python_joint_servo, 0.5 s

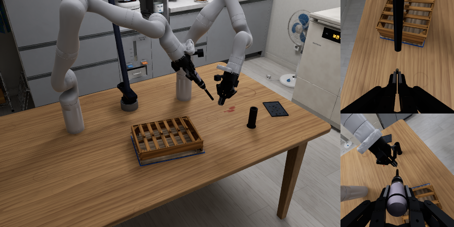R joints 22 28 -39 83 0 44 8, 403 182 327, 6 57 -82, 87 -43 -23, 31. L joints -66 31 -54 121 -8 37 110, 413 338 160, 17 -47 -87, -98 -10 -14, 2. Camera 1466 -515 955, -74 39 -55, 48 88 -1
right.servo_j([0.383, 0.491, -0.673, 1.447, 0.003, 0.759, 0.134])
right.gripper.move(0.031)
left.servo_j([-1.153, 0.548, -0.939, 2.120, -0.137, 0.649, 1.920])
left.gripper.move(0.002)

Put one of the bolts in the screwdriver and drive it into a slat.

right.servo_j([0.404, 0.501, -0.663, 1.446, 0.012, 0.741, 0.120])
right.gripper.move(0.021)
left.servo_j([-1.142, 0.557, -0.934, 2.130, -0.135, 0.627, 1.915])
left.gripper.move(0.000)
